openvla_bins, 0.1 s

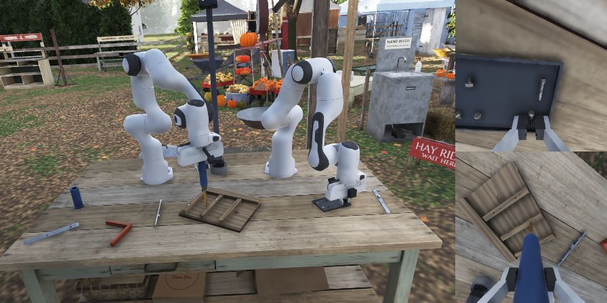R -108 67 1310, 6 93 37, -86 24 -46, 32. L 543 231 1426, 6 93 37, 92 -19 33, 10. Camera 798, -5 -92 -38

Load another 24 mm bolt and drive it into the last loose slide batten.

128 128 128 128 128 128 1 128 129 128 128 128 128 32
